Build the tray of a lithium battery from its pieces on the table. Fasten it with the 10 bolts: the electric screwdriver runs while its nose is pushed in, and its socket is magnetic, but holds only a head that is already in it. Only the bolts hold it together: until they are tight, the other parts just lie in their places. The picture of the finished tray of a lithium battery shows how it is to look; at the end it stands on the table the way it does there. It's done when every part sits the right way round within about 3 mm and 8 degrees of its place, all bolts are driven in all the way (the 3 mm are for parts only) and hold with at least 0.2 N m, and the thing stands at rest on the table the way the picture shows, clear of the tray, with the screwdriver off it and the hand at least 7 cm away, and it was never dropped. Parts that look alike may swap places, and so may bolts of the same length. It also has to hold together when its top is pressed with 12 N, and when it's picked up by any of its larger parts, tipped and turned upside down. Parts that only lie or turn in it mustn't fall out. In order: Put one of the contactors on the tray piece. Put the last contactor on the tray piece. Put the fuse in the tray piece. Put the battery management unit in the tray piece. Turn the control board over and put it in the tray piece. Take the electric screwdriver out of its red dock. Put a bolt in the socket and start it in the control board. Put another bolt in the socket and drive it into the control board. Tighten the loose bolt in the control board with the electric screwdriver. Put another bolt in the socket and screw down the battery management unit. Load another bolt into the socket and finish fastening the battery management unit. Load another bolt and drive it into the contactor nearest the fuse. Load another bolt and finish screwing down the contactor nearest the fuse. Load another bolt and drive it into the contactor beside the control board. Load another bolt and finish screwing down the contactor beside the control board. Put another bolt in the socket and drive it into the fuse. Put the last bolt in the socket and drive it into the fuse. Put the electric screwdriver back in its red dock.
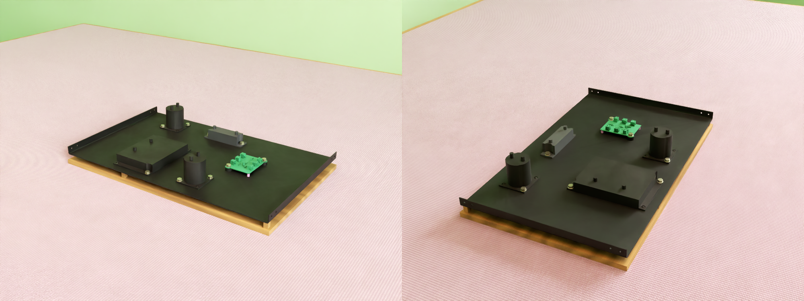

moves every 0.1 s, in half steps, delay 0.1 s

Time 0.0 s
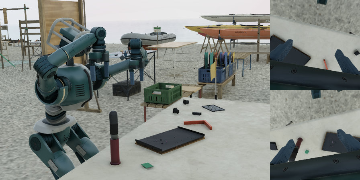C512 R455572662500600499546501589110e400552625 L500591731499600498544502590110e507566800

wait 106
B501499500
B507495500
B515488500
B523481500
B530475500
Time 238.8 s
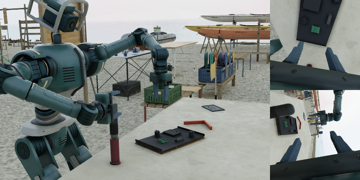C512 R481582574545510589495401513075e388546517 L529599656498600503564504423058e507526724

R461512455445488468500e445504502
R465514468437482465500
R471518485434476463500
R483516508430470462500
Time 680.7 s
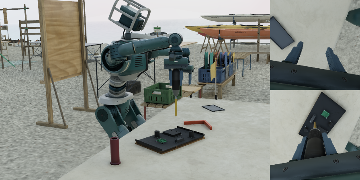C512 R547584654501600500401501511036e477542678 L582614830503600498412503547060e577566906

R494588485500512500500
R495576489500508500500
R497558494500506500500
R498542496
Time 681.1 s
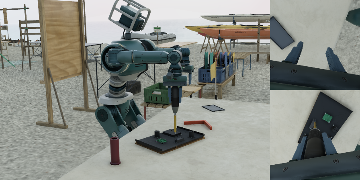C512 R546603651501600500402501519036e476548677 L582614830503600498412503547060e577566906

R498526496
R498514498
R500506500
R500500502
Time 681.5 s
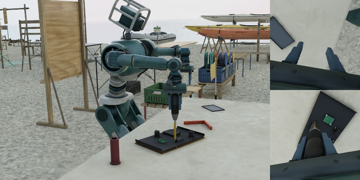C512 R545611650501600500402501521036e476551677 L582614830503600498412503547060e577566906

hold
hold
hold
hold
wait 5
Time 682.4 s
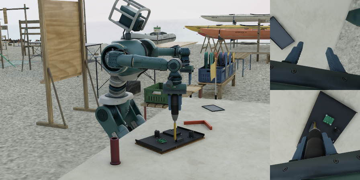C512 R545611650501600500402501521036e476551677 L582614830503600498412503547060e577566906

hold
hold
hold
hold
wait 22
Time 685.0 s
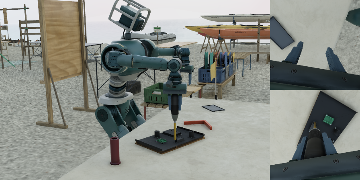C512 R545611650501600500402501521036e476551677 L582614830503600498412503547060e577566906

hold
hold
hold
hold
hold
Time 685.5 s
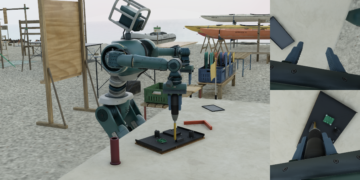C512 R545611650501600500402501521036e476551677 L582614830503600498412503547060e577566906

hold
hold
hold
hold
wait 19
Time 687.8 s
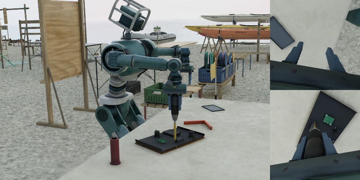C512 R545611650501600500402501521036e476551677 L582614830503600498412503547060e577566906

hold
hold
hold
hold
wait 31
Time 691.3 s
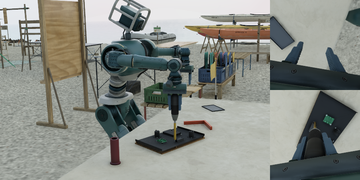C512 R545611650501600500402501521036e476551677 L582614830503600498412503547060e577566906

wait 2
R502498502
R504502502
R504504502
R502504502
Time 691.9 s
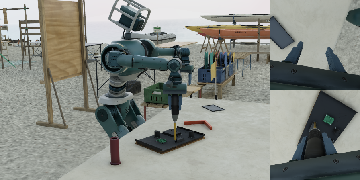C512 R546611650501600500402501520036e476551677 L582614830503600498412503547060e577566906

R500502502
R500502500
R500502500
R500502500
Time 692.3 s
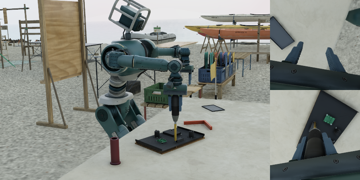C512 R546612651501600500402501521036e476552677 L582614830503600498412503547060e577566906

R500498500
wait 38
R500498498
hold
R502498500
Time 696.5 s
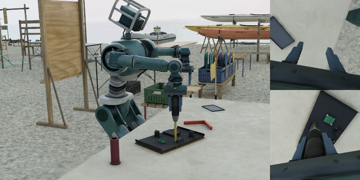C512 R546612650501600500402501521036e476552677 L582614830503600498412503547060e577566906

R502500502
R500500504
R498500504
hold
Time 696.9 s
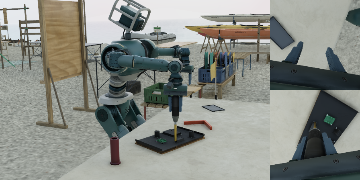C512 R546613651501600500402501521036e477552677 L582614830503600498412503547060e577566906

R496498500
R496498498
R498500496
R502500496
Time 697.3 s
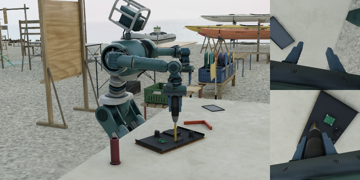C512 R546613650502600500402502520036e476552677 L582614830503600498412503547060e577566906

R504500498
R504500502
R502500504
R500500504
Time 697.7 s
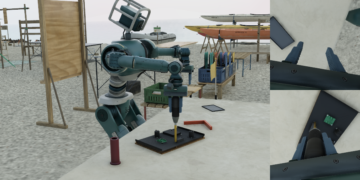C512 R546614650501600501402501521036e477552677 L582614830503600498412503547060e577566906

hold
R498500500
hold
hold
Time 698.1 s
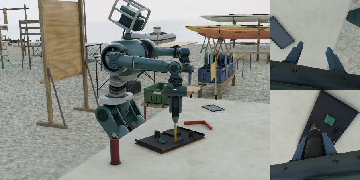C512 R546614650501600500402501520036e476552677 L582614830503600498412503547060e577566906

hold
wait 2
Re496548498
Le500500500
hold
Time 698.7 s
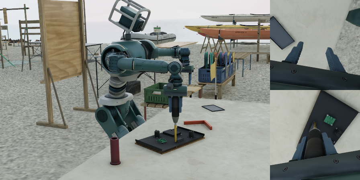C512 R546614651501600500402501520036e476555677 L582615830503600498412503547060e577566906

R500504500
hold
R500506500
R500508500
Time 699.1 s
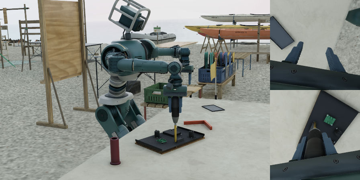C512 R546614651501600500402501521036e476557676 L582614831503600498412503547060e577566906

hold
hold
R500508500
hold
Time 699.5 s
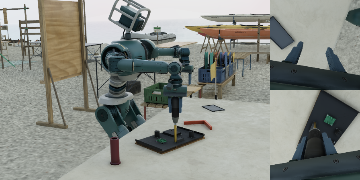C512 R546614650501600500402501521036e476557676 L582614831503600498412503547060e577566906

hold
hold
R500508500
hold
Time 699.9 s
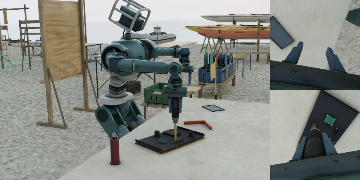C512 R546615650501600500402501521036e476557676 L582614831503600498412503547060e577566906

R500508500
hold
R500508500
hold
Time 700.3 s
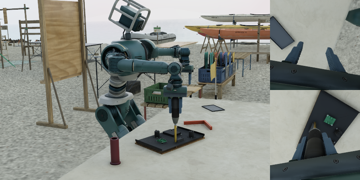C512 R546615650501600500402501521036e476557676 L582614831503600498412503547060e577566906

R500508500
hold
R500510500
hold
